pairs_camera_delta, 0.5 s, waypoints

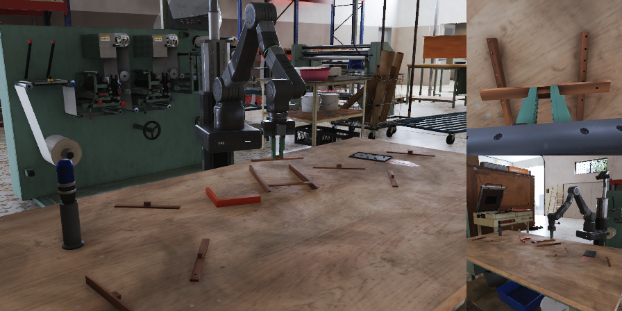R 155 -3 1521, 1 97 24, 98 -5 18, 17. Base. Camera 420, -1 -97 -23

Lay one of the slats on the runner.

position x=+0 y=+8 z=+2 rotation rx=-0.1 ry=+0.0 rz=+0.0 grip=-17
